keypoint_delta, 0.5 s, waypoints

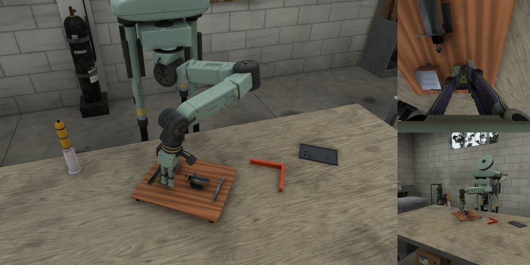R -111 720 733, -12 99 6, -40 0 -92, 12. Base. Camera 779, -1 58 81, 100 1 0

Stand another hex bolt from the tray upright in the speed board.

R504513498500499499500499499
